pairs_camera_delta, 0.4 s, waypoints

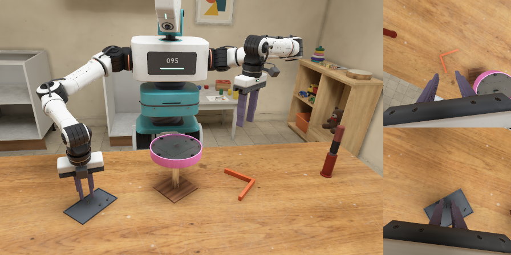R -360 228 916, -11 80 59, 93 -13 35, 22. L 190 -25 951, -4 90 44, -70 29 -66, 52. Base. Camera 655, 4 -90 -44

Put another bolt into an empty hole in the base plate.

R: position x=+0 y=+3 z=+1 rotation rx=-0.1 ry=-0.1 rz=+0.0 | L: position x=+0 y=+0 z=+0 rotation rx=+0.1 ry=+0.0 rz=+0.0 | base forward=+0 left=+0 turn_left=+0.0
